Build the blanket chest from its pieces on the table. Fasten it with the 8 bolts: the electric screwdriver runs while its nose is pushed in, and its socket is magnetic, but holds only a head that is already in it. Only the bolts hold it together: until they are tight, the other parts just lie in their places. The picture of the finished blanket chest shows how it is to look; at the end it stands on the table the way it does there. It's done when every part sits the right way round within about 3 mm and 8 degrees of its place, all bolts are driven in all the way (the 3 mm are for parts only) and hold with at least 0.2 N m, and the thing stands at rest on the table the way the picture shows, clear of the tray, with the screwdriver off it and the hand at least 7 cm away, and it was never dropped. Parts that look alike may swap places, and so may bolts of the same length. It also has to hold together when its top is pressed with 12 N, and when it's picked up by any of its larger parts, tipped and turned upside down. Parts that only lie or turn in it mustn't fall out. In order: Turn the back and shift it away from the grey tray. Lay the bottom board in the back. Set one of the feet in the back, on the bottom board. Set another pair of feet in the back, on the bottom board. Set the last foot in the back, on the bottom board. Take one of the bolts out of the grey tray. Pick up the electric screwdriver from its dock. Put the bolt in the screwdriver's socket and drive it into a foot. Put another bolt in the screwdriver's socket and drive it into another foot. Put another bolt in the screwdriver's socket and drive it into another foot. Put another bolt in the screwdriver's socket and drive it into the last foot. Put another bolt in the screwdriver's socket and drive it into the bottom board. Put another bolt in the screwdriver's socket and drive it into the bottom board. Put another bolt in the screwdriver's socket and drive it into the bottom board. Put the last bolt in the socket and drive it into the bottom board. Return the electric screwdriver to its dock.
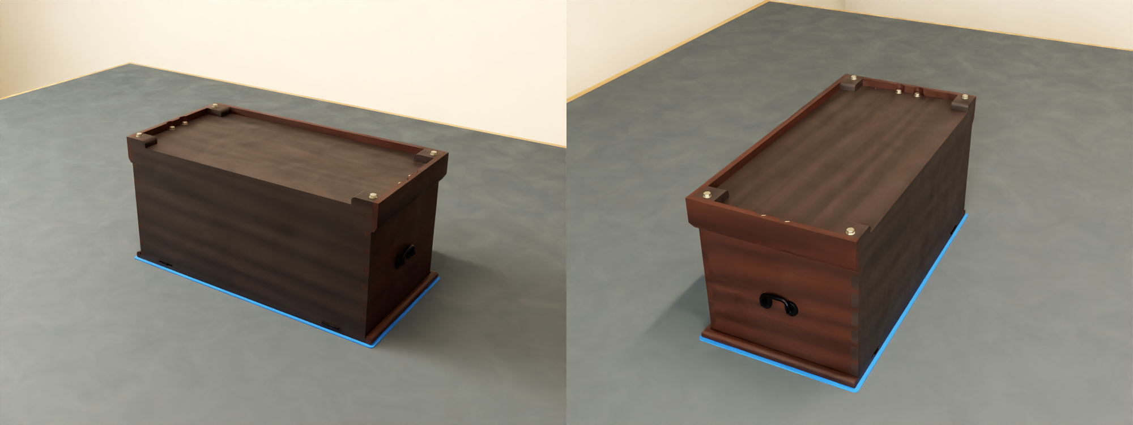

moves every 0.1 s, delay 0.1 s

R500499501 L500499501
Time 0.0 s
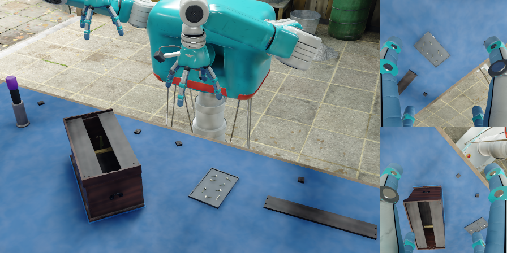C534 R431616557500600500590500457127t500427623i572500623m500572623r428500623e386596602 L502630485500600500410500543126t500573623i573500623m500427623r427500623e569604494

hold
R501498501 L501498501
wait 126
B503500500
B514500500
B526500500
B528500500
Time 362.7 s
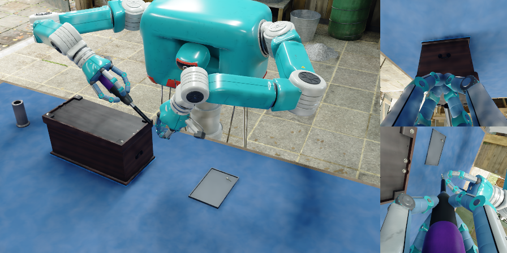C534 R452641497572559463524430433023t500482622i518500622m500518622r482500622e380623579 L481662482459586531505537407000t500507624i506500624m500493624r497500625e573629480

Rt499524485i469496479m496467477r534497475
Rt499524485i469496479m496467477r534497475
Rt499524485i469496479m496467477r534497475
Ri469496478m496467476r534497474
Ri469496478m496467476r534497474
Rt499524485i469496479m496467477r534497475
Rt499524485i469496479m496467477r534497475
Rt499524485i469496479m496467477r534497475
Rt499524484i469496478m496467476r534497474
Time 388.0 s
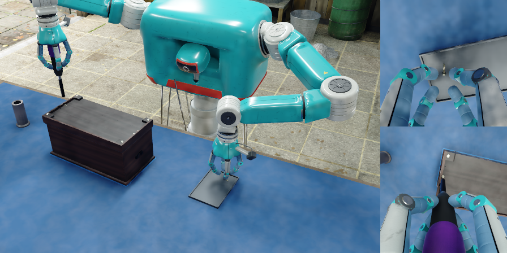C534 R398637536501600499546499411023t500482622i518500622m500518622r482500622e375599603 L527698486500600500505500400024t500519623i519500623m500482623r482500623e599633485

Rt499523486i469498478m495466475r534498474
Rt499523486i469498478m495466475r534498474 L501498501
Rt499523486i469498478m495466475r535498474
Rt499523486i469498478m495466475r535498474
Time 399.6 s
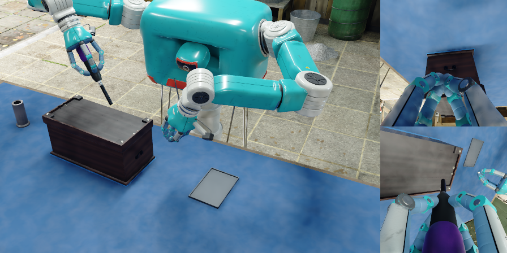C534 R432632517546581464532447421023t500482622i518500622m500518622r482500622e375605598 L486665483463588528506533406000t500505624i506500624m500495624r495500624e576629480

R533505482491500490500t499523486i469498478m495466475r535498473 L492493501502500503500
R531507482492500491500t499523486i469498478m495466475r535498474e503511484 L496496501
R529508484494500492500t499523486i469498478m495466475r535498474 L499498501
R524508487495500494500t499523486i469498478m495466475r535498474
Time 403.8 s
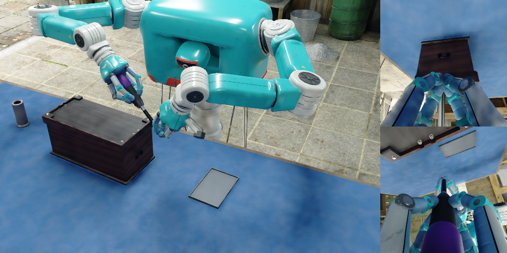C534 R461643499559563450572431499023t500482622i518500622m500518622r483500622e381616579 L481662482459585531505537407000t500505624i506500625m500495624r494500624e573629480

R505493497525526488500t499523486i469498478m495467476r535498473
R505495497522524490500t499523486i469497478m495467476r535498473
R503496499512514494500t499523486i469497478m495467476r535498473
Rt499523486i469497478m495467476r535498473
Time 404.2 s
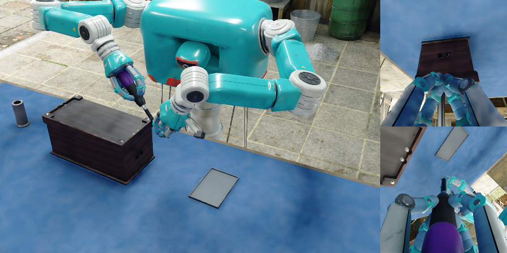C534 R463641498553572455549431447023t500482622i518500622m500518622r482500622e385610574 L481662482459585531505537407000t500505624i506500624m500495624r494500624e573629480

R499497502t499523486i469497478m495467476r535498473
R499496502t499523486i469497478m495467476r535498473
Rt499523486i469497478m495467476r535498473
Rt499523486i469497478m495467476r535498473
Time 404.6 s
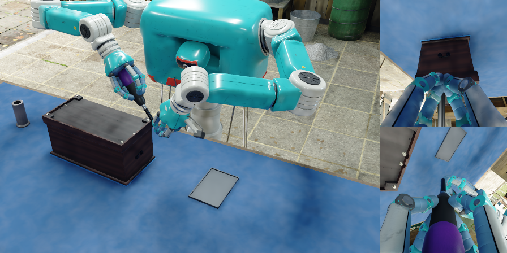C534 R463641498553572455548431446023t500482622i518500622m500518622r482500622e385610574 L481662483458585531505537407000t500505624i506500624m500495624r494500624e573629480

Rt499523486i469497478m495467476r535498473
Rt499523486i469497478m495467476r535498473
Rt499523486i469497478m495467476r535498473
Rt499523486i469497478m495467476r535498473
R500497502t499523486i469497478m495467476r535498473
Rt499523486i469497478m495467476r535498473
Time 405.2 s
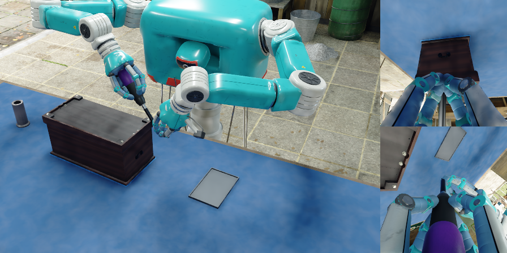C534 R463641498553572454548431446023t500482622i518500622m500518622r482500622e385609574 L481662483458585532505537407000t500505624i506500624m500495624r494500624e573629480

Rt499523486i469497478m495467476r535498473 Lt500485491i479500487m500519488r519500488
R500498501t499523486i469497478m495467476r535498473
Rt499523486i469497478m495467476r535498473
Rt499523486i469497478m495467476r535498473 Lt500482488i475500482m500524483r523500483
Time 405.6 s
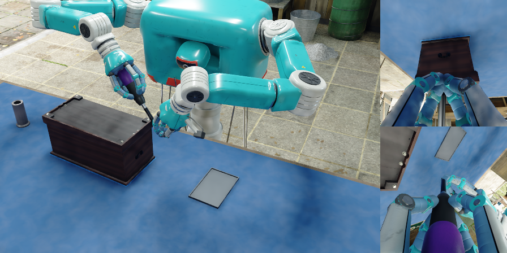C534 R463640498553572454547431446023t500482622i518500622m500518622r482500622e385609575 L481662483458585532505537407000t500505624i507500625m500495624r494500624e573629480

R500497501t499523486i469497478m495467476r535498473 Lt500486491i480500487m500518488r518500488
R498497503500500499500t499523486i469497478m495467476r535498473 Lm500519488
R495497506498500497500t499523486i469497478m495467476r535498473 Lt500482488i475500482m500523483r523500484
R490498510495500494500t499523486i469497478m495467476r535498473
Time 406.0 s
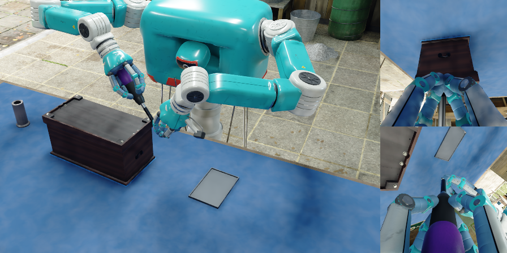C534 R462640499554571454547430446023t500482622i518500622m500518622r482500622e384610575 L481662482458585532505537407000t500506624i507500625m500495624r494500624e573629480

R486498512493500493500t499523486i469497478m495467476r535498473
R487499511494500493500t499523486i469497478m495467476r535498473
R491499509496500494500t499523486i469497478m495467476r535498473 Li475500483
R496499506498500497500t499523486i469497478m495467476r535498473
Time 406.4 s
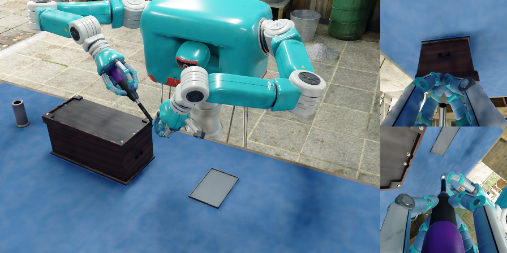C534 R456640503561560448538420453023t500482622i518500622m500518622r482500622e377615586 L481662483458585532505537407000t500505624i506500624m500495624r494500624e573629480

Rt499523486i469497478m495467476r535498473
Rt499523485i469497478m495467476r535498473
Rt499523485i469497478m495467476r535498473
R500498501t499523486i469497478m495467476r535498473
Rt499523486i469497478m495467476r535498473
Rt499523486i469497478m495467476r535498473
Rt499523485i469497478m495467476r535498473
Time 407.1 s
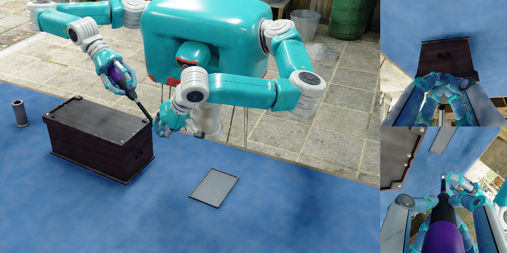C534 R456640504561559448538420453023t500482622i518500622m500518622r482500622e377616587 L481662483458585531505537407000t500505624i506500625m500495624r494500624e573629480

Rt499523485i469497478m495467476r535498473
Rt499523485i469497478m495467476r535498473
Rt499523486i469497478m495467476r535498473
Rt499523486i469497479m495467477r535498473
Rt499523486i469497479m495467477r535498473
Rt499523486i469497479m495467477r535498473
Rt499523486i469497479m495467477r535498473
Rt499523486i469497479m495467477r535498473
R502501500499500499500t499523486i469497479m495467477r535498473
R507509497497500498500t499523486i469497479m495467477r535498473
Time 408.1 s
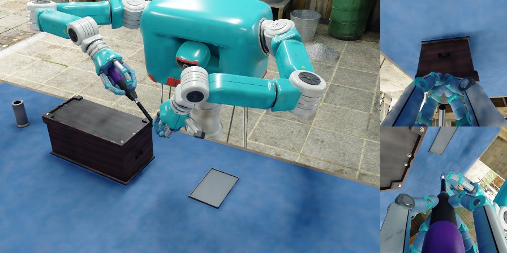C534 R456640504561559448538420453023t500482622i518500622m500518622r483500622e377616587 L481662483458585531505537407000t500505624i506500625m500495624r495500624e573629480

R509514495496501498500t499523486i469497479m495467477r535497473
R508510496t499523486i469497479m495467477r535497473
R506503498t499523486i469497479m495467477r535497473
R504501499t499523486i469497479m495467477r535497473
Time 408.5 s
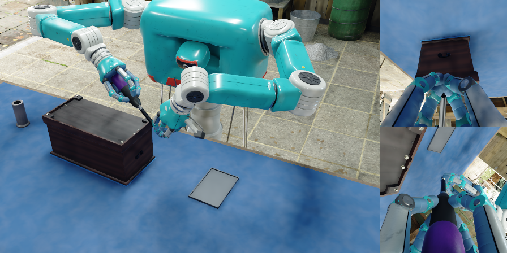C534 R459645502562556445535417456023t500482622i518500622m500518622r483500622e378619585 L481662482458585532505537407000t500505624i506500625m500495624r495500624e573629480

R502500499t499523486i469497479m495467477r535497473
Rt499523486i469497479m495467477r535497473
R502498500497496503500t499523486i469497479m495467477r535497473
R502498500488488511500t499523486i469497479m495467477r535497473
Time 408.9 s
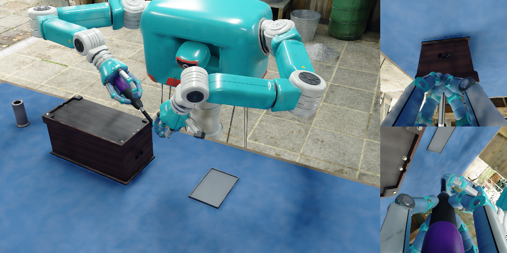C534 R460646501562556445535417456023t500482622i518500622m500518622r483500622e378620584 L481662482459585531505537407000t500505624i506500625m500495624r495500624e573629480

R501498500480482518500t499523486i469497479m495467477r535497473e500499499
R501499501477480520500t499523486i469497479m495467477r535497473
R501499501477480520500t499523486i469497479m495467477r535497473
R501498501477480520500t499524486i469497479m495467477r535497473
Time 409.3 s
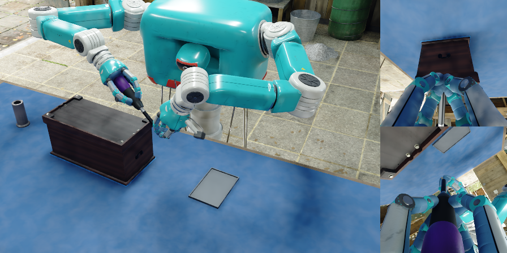C534 R460646501562556446560421488023t500482622i518500622m500518622r483500622e378620583 L481663482459585532505537407000t500505624i506500625m500495624r494500624e573630480

R501499501477479520500t499524486i469497479m495467477r535497473e501501500
R501499500477479520500t499524485i469497478m495467476r535497472 Lt500483490i477500484m500522485r521500486
R502498500485486514500t499524485i469497478m495467476r535497472 Lt500482489i475500483m500523484r523500484
R503497499505502501500t499524485i469497478m495467476r535497472
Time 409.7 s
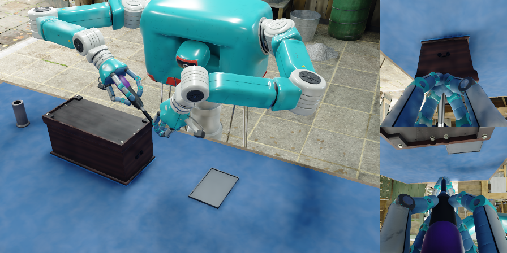C534 R460645501563556446577447535023t500482622i518500622m500518622r483500622e378621583 L481662482458585531505536407000t500505624i506500625m500495624r494500624e573628480

R504491497520517491500t499524486i469497479m495467477r534497474 Lm500523483
R506490497526523488500t499524486i469497479m495467477r534497474
R506491497527524487500t499524485i469497478m495467476r535497473
R505493497526525487500t499523486i469497479m495467477r535497473e509483488
